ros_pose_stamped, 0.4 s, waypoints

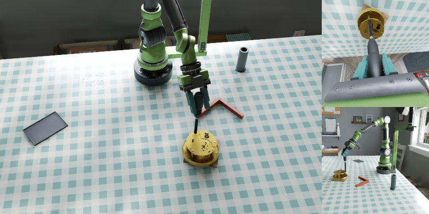R 405 122 978, 59 17 -79, -26 97 2, 39. Camera 1229 -98 1974, -64 7 -76, 11 99 0
pose: {position: {x: 0.4055, y: 0.1219, z: 0.9778}, orientation: {x: -0.120, y: 0.939, z: 0.051, w: 0.319}}
gripper: {position: 0.0390}

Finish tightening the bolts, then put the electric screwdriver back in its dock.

pose: {position: {x: 0.4062, y: 0.1221, z: 0.9767}, orientation: {x: -0.119, y: 0.939, z: 0.053, w: 0.320}}
gripper: {position: 0.0290}
